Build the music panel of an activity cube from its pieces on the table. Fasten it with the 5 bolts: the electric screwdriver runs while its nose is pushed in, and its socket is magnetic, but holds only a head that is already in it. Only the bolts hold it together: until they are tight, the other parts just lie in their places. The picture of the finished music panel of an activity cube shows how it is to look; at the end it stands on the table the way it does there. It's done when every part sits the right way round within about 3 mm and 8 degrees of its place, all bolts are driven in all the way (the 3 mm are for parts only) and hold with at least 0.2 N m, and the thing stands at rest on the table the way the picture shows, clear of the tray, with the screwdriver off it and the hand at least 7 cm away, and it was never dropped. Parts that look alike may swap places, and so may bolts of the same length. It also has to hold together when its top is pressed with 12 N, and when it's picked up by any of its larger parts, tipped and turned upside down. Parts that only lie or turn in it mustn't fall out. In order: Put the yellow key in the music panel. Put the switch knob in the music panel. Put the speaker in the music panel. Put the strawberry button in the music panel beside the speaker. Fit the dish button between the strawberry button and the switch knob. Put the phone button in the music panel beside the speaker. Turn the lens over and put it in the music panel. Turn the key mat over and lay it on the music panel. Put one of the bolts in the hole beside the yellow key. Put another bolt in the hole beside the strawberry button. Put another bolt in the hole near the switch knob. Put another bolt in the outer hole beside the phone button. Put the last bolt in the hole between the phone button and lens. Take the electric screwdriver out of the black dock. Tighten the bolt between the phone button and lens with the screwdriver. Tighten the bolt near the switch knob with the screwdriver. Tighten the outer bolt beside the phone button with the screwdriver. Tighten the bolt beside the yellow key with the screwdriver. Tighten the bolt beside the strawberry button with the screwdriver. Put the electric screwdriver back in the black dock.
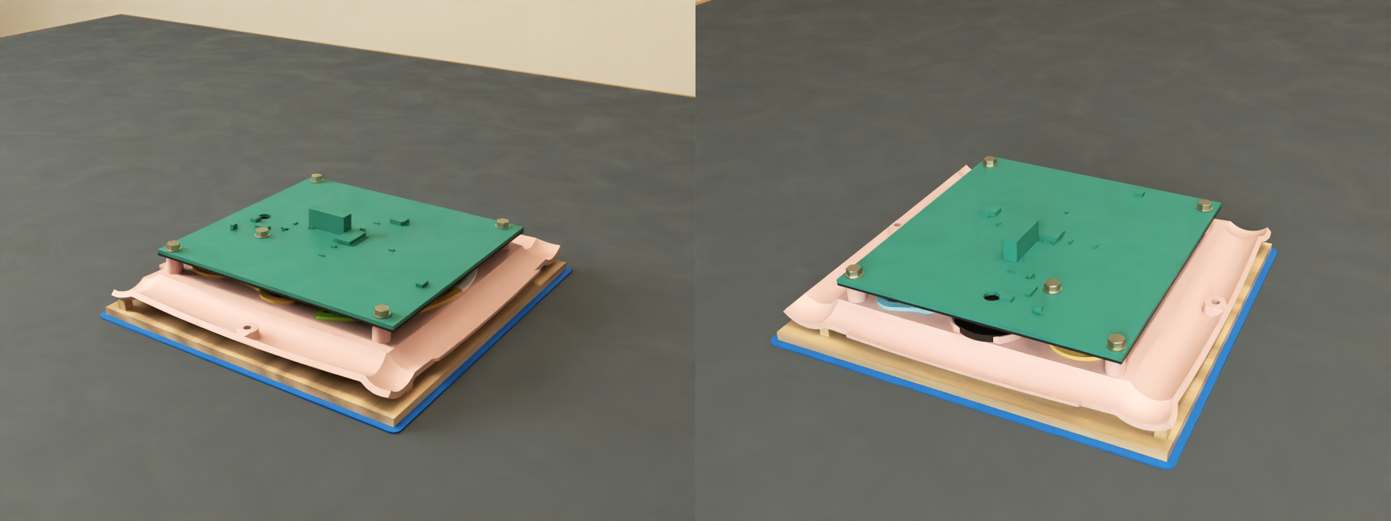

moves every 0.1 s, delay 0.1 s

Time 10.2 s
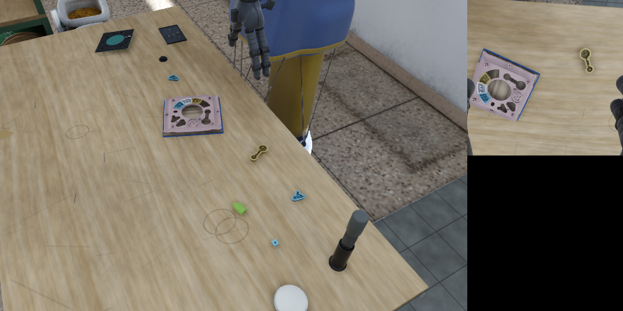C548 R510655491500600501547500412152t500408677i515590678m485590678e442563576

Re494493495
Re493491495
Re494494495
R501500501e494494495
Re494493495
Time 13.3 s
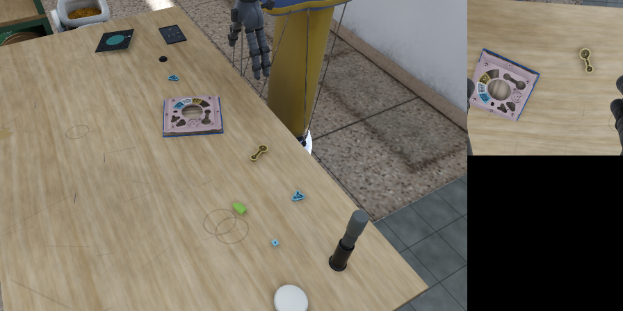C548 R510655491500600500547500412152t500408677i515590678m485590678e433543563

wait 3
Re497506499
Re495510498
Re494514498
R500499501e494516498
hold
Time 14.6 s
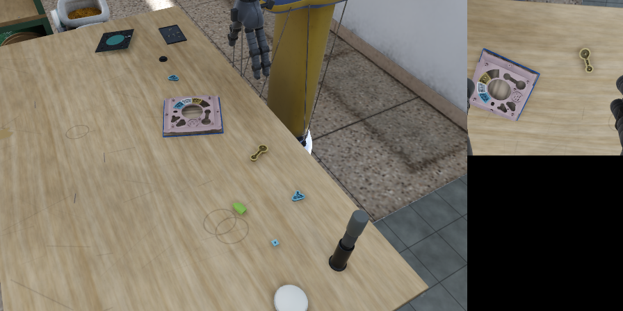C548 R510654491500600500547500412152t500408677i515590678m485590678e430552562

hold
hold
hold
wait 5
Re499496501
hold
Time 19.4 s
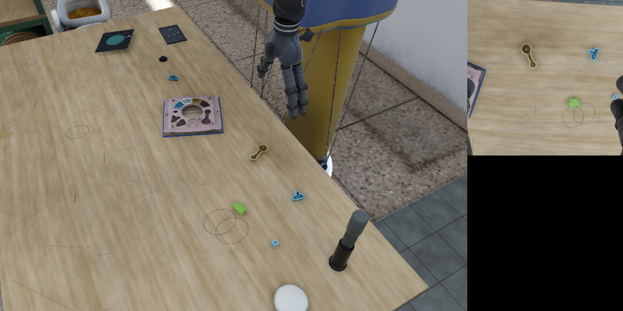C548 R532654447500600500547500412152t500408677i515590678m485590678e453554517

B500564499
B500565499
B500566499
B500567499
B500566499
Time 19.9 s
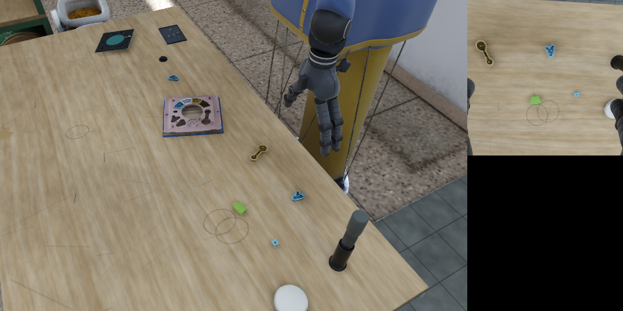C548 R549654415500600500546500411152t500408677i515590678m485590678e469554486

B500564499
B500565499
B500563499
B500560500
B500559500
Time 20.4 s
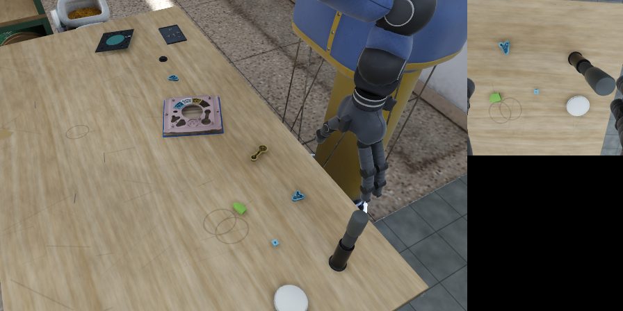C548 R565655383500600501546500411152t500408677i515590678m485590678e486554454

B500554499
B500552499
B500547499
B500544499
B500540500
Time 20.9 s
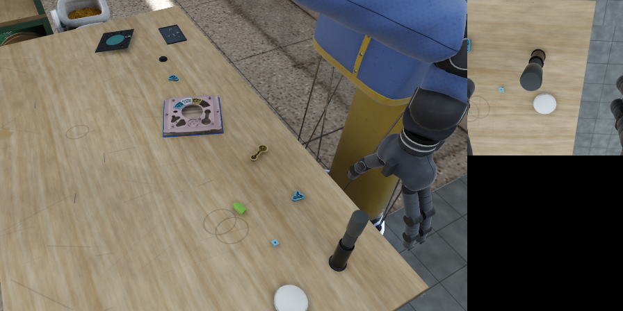C548 R578655356500600501546500411152t500408677i515590678m485590678e499554428

B500535500
B500530500
B500525499
B500520499
B500514500
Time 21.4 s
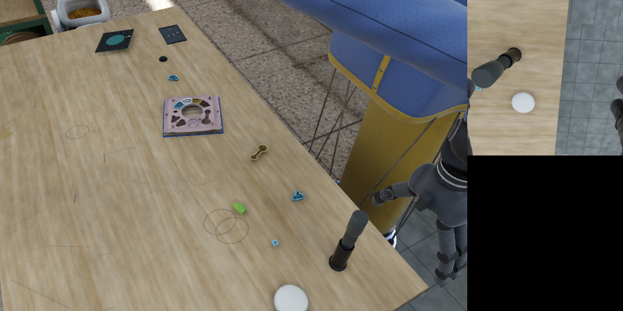C548 R587655340500600501546500411152t500408677i515590678m485590678e508554412

B500508500
hold
hold
hold
hold
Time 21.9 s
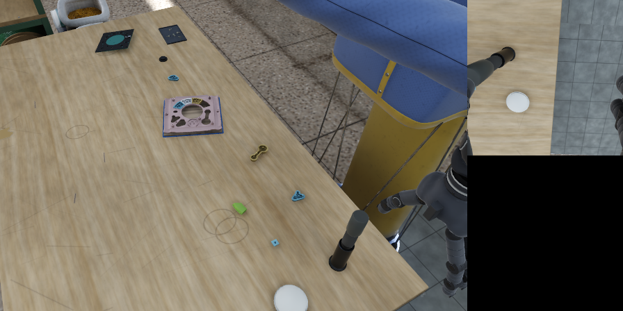C548 R588654337500600500546500411152t500408677i515590678m485590678e509554408

hold
hold
hold
hold
hold
hold
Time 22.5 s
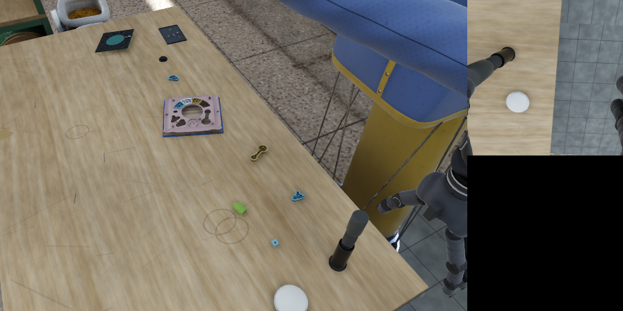C548 R588654336500600500546500411152t500408677i515590678m485590678e510554408

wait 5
Rt500501500i500499500m500499500
R496502498500498500500t500503501i500498501m500498501e500494502
R490506494500495500500t500509503i500493502m500493502e502484504
R483510491500491500500t500518505i500486504m500486504e503475506
R476513489500488500500t500526506i500480505m500480505e503470507
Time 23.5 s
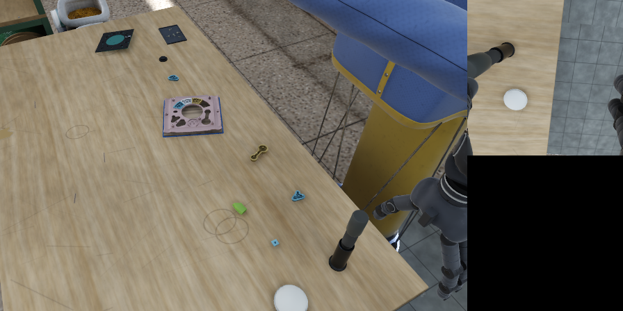C548 R585657335500600501551501414149t500414679i515586680m485586680e510550409

R471515490499486500500t500523504i500482504m500482504e498480508
R467518493499484500500t500520501i500484502m500484502
R465519499499483499500t500509499i500492500m500492500
R466517504499483499500t500510498i500491499m500491499
R469517511499483500500t500505497i500494498m500494498e483500513
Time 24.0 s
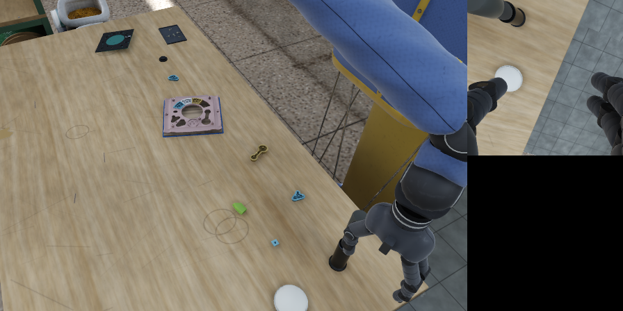C548 R567667331501600501574500433095t500444683i515562684m485562684e509543412

R472515516500483501500t500512496i500488497m500488497
R474515520500482500500t500509496i500490497m500490497
R474519523499483500500t500513495i500487496m500487496
R473521528500484500500t500486498i500507497m500507497
R473520531500485500500t500491499i500500498m500500498e477501520
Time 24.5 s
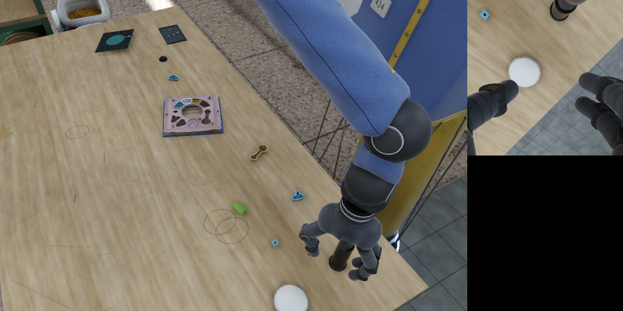C548 R552678341500600500592500461063t500460677i515546679m485546679e498543421

R474519532500485500500t500488500i500507499m500507499
R477517533500484500500t500498500i500501500m500501500
R477517533500484500500t500498500
R475516533500484500500t500502500i500498500m500498500e481499523
R475518533500483500500t500504500i500496500m500496500
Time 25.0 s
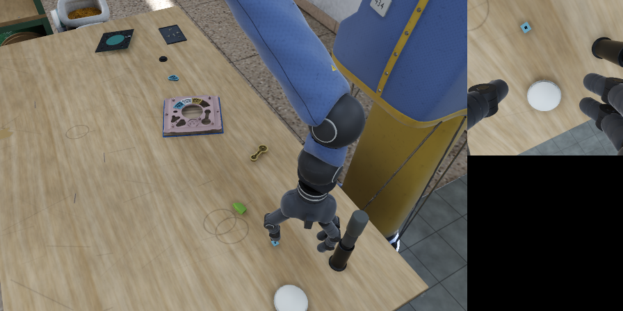C548 R539688357500600500599500488083t500447677i515552678m485552678e486543433

R476519531500483500500t500514498i500489499m500489499
R475521531500483500500t500523496i500483498m500483498
R476521531500483501500t500530493i500476496m500476496e485504519
R476520532500483501500t500523495i500479497m500479497
R477518531500484500500t500495503i500502502m500502502
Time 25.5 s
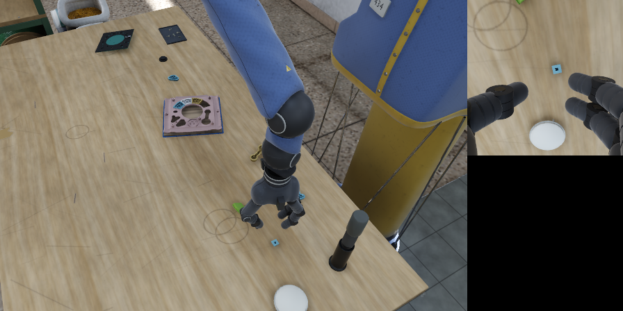C548 R523700377500600500597500525033t500474672i515531675m485531675e476544445

R477518530501484500500t500488505i500505503m500505503e486504519
R478520529501484500500t500490505i500504503m500504503e485510519
R482519525500485500500e479522525
R487516521500487500500i500499500m500499500e478529527
R490513516500490501500t500504499i500497499m500497499e481529524
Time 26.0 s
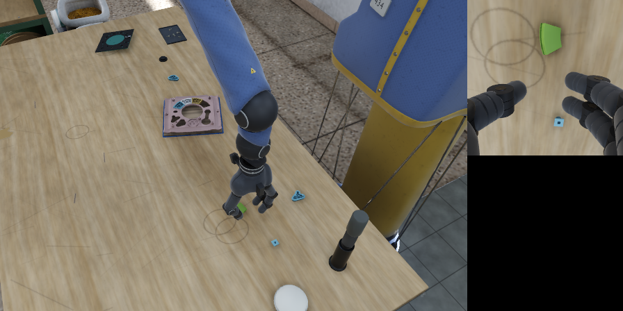C548 R511711393501600500585499553041t500468677i515531678m485531678e467550457

R493510511500492501500t500510497i500492498m500492498e484528521
R496506506500495501500t500516495i500488497m500488497e490520514
Rt500498501i500500501m500500501
hold
R502498499t500491503
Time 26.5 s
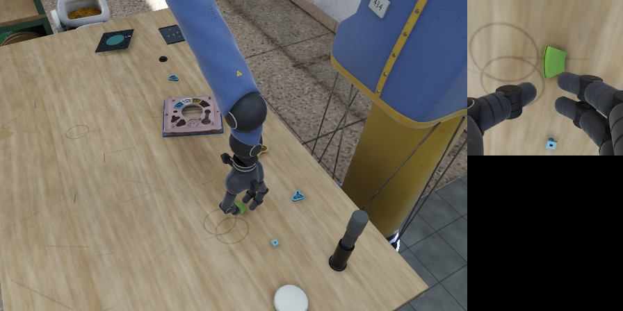C548 R507716397500600500579500561021t500479674i515522676m485522676e460561466

hold
hold
hold
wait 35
R500500502
R498505507501499499500
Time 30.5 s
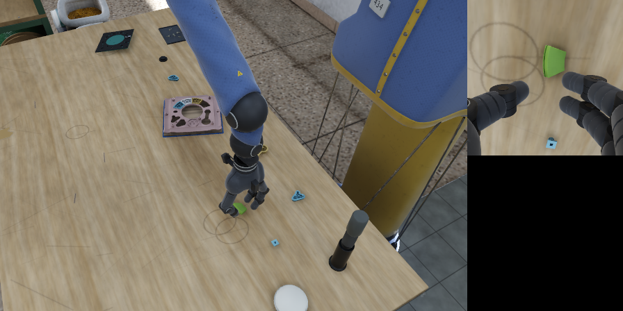C548 R508716397500600500579500561035t500470677i515528678m485528678e460561466

R497510511501498499500e490521516
R497513513501498499500e487530521
R497514512501499499500
R499511507501499499500
R501507503
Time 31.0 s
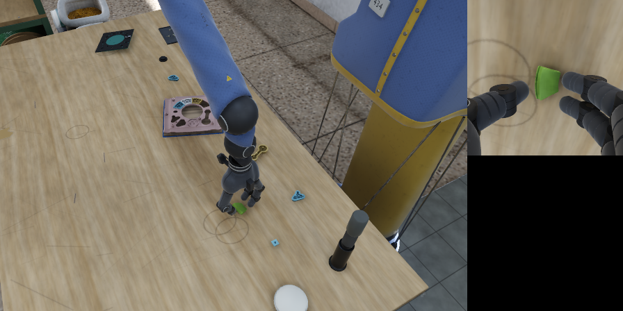C548 R506722403502600502578497563035t500470677i515528678m485528678e456570473

R501506502
R501505501
R501503500
R501500500
hold
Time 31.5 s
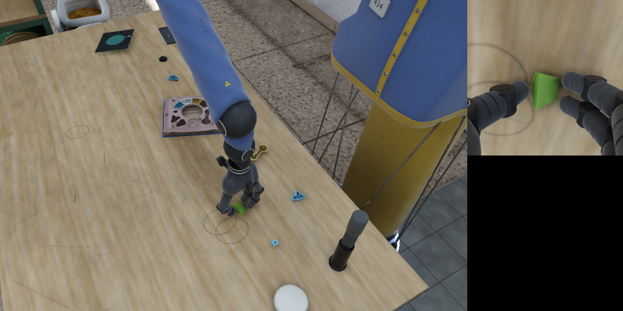C548 R506725404503600502577497563035t500470677i515528678m485528678e456572473

hold
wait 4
R501500500
hold
R501501500
hold
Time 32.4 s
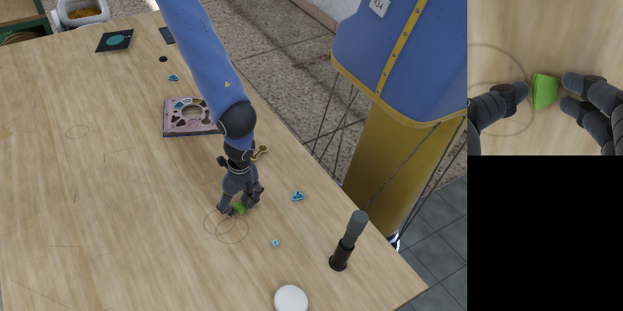C548 R505725404503600502577497563035t500470677i515528678m485528678e456573473

R501500500
R501500499
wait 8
Rt500499500
hold
Rt500503500i500497500m500497500
R503499501t500503499i500497499m500497499
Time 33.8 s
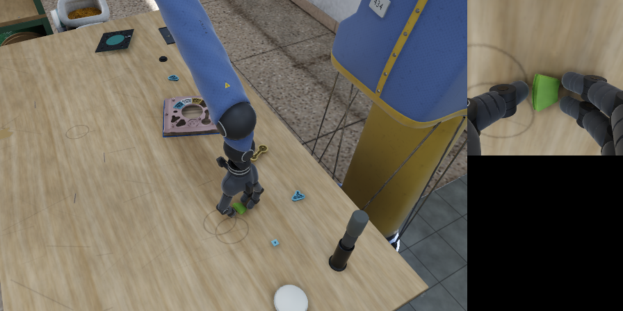C548 R505726404503600502577497563035t500470677i515528678m485528678e456573473

R504498502t500507498i500494498m500494498
R505498502500500501500t500511496i500491497m500491497
R505499502t500511497i500491498m500491498
R504499502501500499500t500510497i500492498m500492498
R503499502t500507499i500493499m500493499
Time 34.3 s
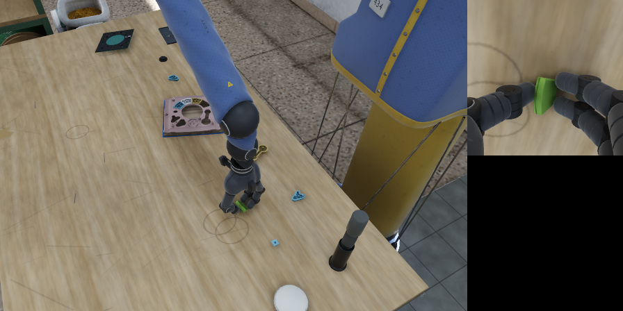C548 R507726405502600502577497563015t500481673i515519676m485519676e456573473

R503499501501500499500t500507499i500494499m500494499
R503499501502500498500i500494499m500494499
R502499501t500508498i500494499m500494499
R501499500501500499500t500508497i500493498m500493498
R501499500t500509497m500492498
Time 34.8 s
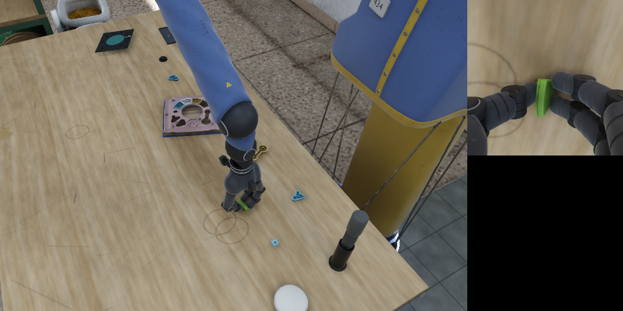C548 R508725406505600504577494563009t500484674i515516676m485516676e456573473

Ri500492498
Rt500509497
Rm500492497
Rt500510496i500492497m500491497
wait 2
Rt500507497i500494498m500494498
Rt500502499i500498499m500498499
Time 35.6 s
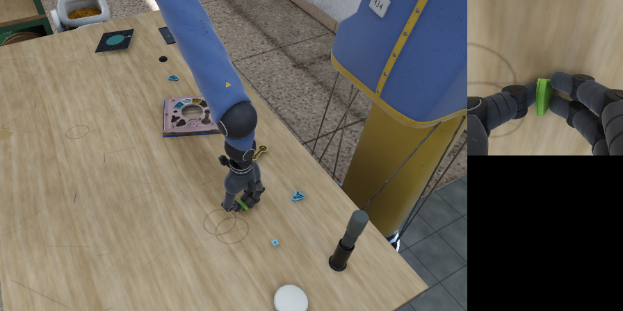C548 R508725406506600505577493563008t500484674i515515677m485515677e456573473

Rt500499500i500501500m500501500
Rt500498500i500503500m500502500
Rt500498500i500503500m500503500
hold
Rt500499500
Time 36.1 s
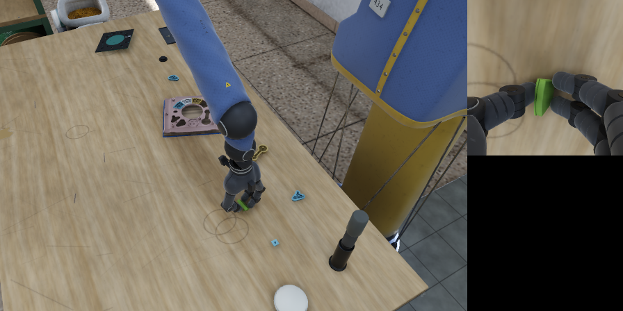C548 R508725406506600505577493563013t500481675i515518677m485517677e456574473

hold
R502498500499500501500t500498501i500502501m500502501
R504498502496500506500t500497501i500503501m500503501
R506498503492500511500i500503501
R506497503491500512500t500497501
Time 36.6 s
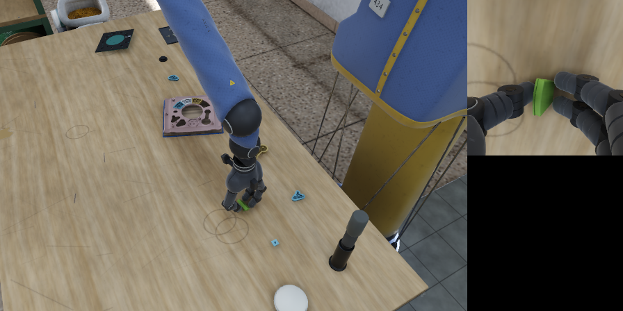C548 R508725406502600502577497563017t500479675i515519678m485520678e456573473

R505496503491500510500
R505497503492500509500i500501500m500501500
R505497503494500507500e502500494
R506497503497500505500
R506497503498500503500
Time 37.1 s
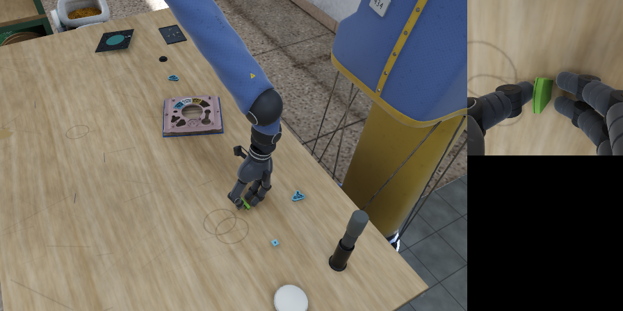C548 R510724408484598487576521562022t500477676i515522678m485522678e457573471

R506498503
R505498503
R505499503
R505500503
R506500503
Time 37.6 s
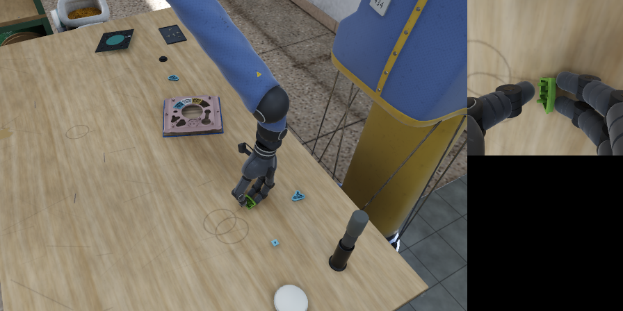C548 R513724410481597485575524561022t500477676i515522678m485522678e457573470

R506500503t500498500i500502500m500502500
R505500503501500499500
R505500503502500498500t500496500i500505500m500504500
R505500503502500498500
R505499502502500497500t500495500i500505500m500505500
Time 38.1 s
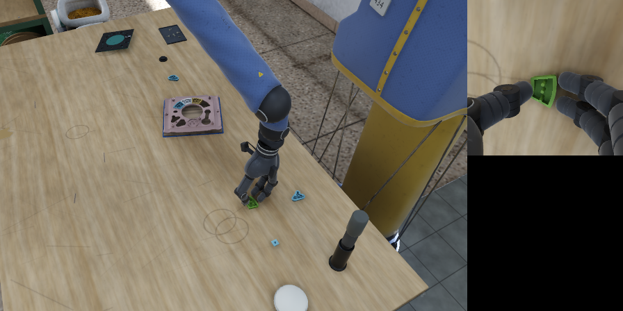C548 R515724411483598486576522562027t500475676i515524678m485524678e457574470

R505498502503500496500t500495500i500504500m500505500
R505497502504500496500t500495500i500504500m500505500
R504495501505500494500t500496500i500504500m500505500
R502492500506500492500m500503500
R499488500507500492500i500502500e498488509
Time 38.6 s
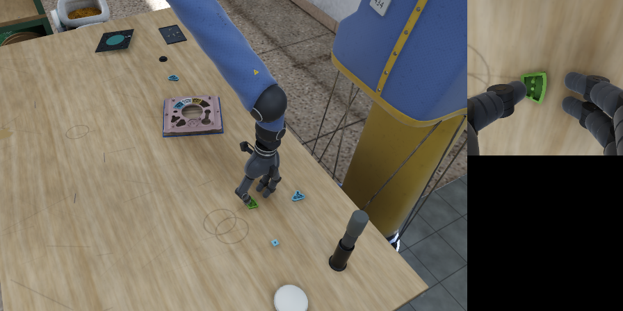C548 R517723413492599494577510563041t500467676i515531678m485531678e456573472

R499486499506500494500
R501490499503500496500
hold
hold
hold
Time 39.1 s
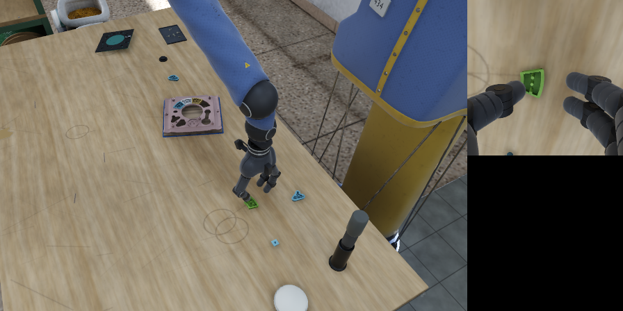C548 R517719413500600500577500563043t500466676i515532678m485532678e456568475

hold
R501499499
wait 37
R501500499t500502500i500498500m500498500
R500500498t500509498i500493498m500493498
R499501497500501501500t500516496i500487497m500488497
R498501496500502501500t500524491i500480494m500481494
R498501496t500519493i500484496m500484496
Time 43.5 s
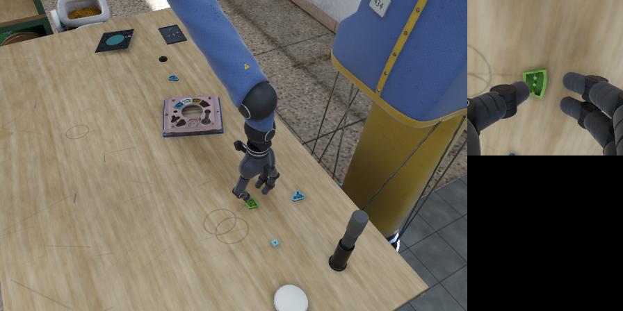C548 R516719412500600500578500563034t500472675i515528677m485528677e456569474

R499502496500501500500t500518493i500484495m500484495
R499503497t500507499i500492499m500492499
R499505497t500502502m500496501
R500506498t500482509i500513506m500512506
R501506500
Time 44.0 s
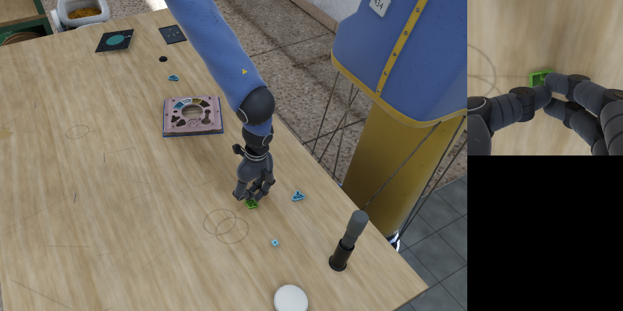C548 R515721410500600500579500561000t500495669i515508673m485509673e456571473

R501504500m500511504
hold
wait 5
R501499500
hold
R501500500
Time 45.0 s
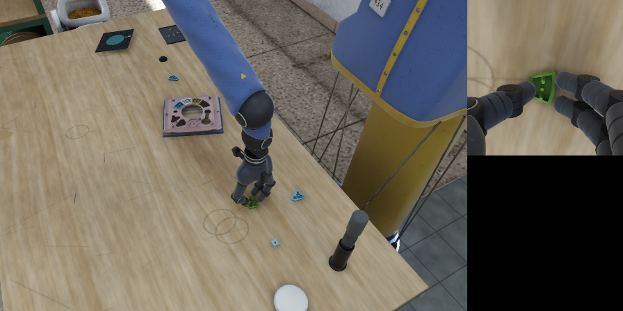C548 R515724410500600500579500561020t500478676i515521678m485521678e456573473

hold
R501500500
R501500499
R501501499
hold
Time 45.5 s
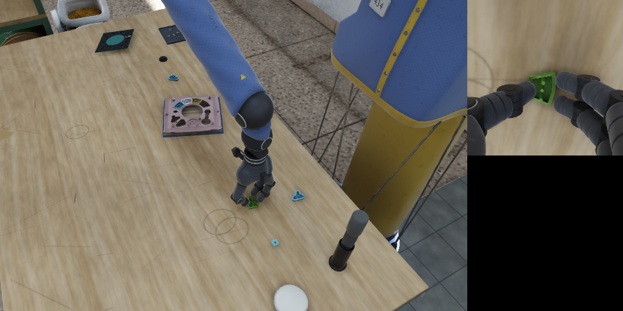C548 R514724410500600500579500561020t500478676i515521678m485521678e456573473

R501500500
R501500500
R501501500
hold
R501499500
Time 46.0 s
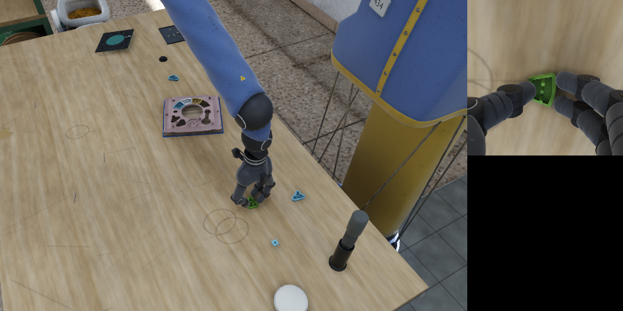C548 R514725410500600500579500561020t500478676i515521678m485521678e456574473

hold
Rt500499501
hold
hold
hold
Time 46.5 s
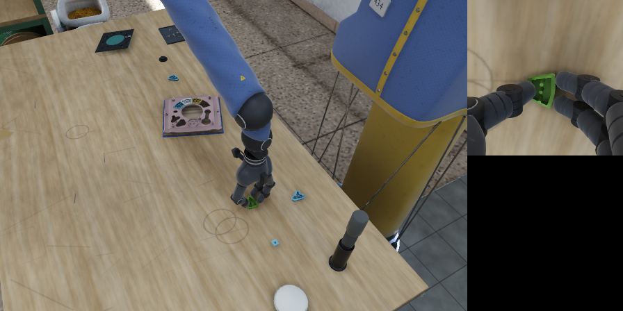C548 R514725410500600500579500561021t500477677i515521678m485521678e456574473

hold
hold
hold
Rt500506499i500495500m500495500
hold
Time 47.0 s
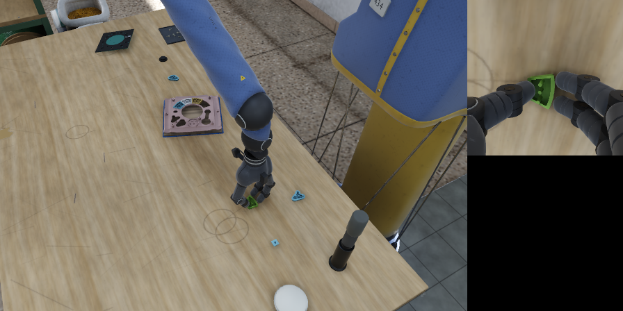C548 R514725410500600500579500561021t500477677i515521678m485521678e456574473

Rt500506500m500495500
Rt500505500i500495500m500494500
Rt500505500i500495500m500494500
R501500499t500505500i500495500m500494500
Rt500500499i500494499m500493499
R501501499t500502499i500498499m500497499
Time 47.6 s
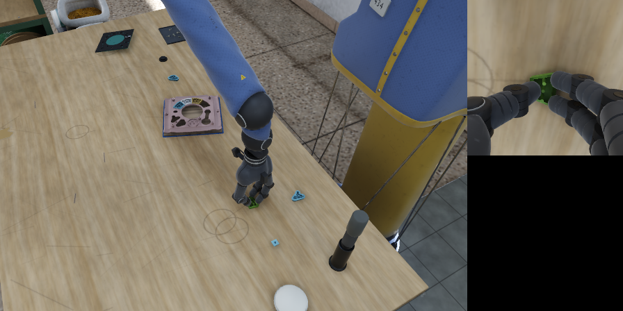C548 R514724410500600500579500561008t500484677i515515679m485515679e456573473

Rt500505498i500496498m500495498
Rt500509497i500495497m500494497
Ri500494498
hold
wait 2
R501498500
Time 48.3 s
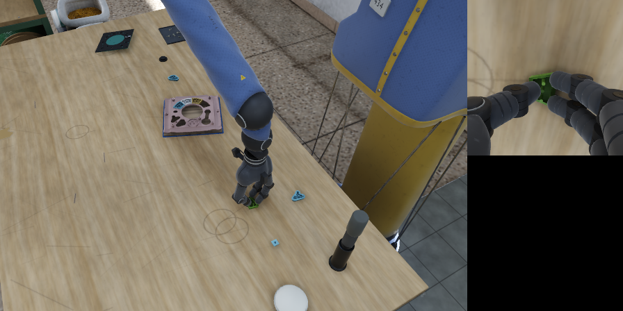C548 R515725410500600500579500561008t500483677i515514679m485514679e456573473

R500490502
R498481505
R496474514
R493472524501499500500
R490475534501498500500e492477538
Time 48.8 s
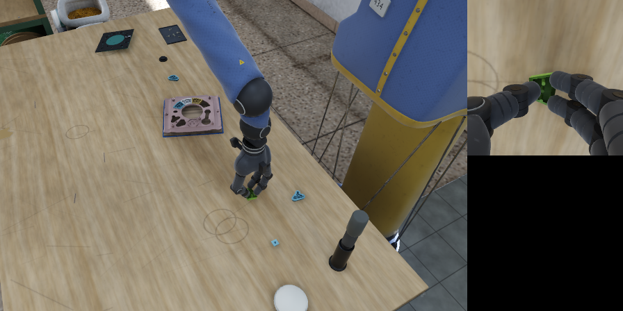C548 R513718413500600500579500561008t500483677i515514679m485514679e455568478

R488482541501498500500
R485489543500498500500e491488550
R481493542500498500500
R481496542501498500500
R483498544e496496553
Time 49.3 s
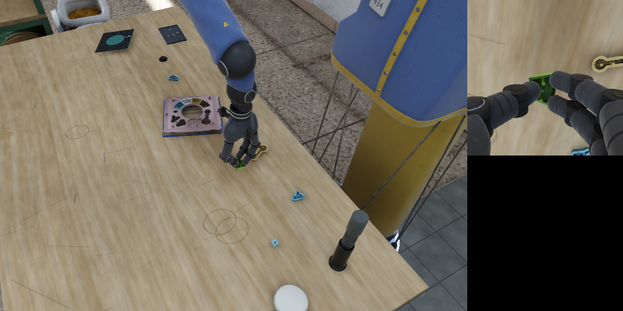C548 R504709438500600500576500565008t500483677i515514679m485514679e450559503

R485498545501499500500
R485499547501498500500
R484499548e503499561
R483499546500498500500
R484500546e509500561
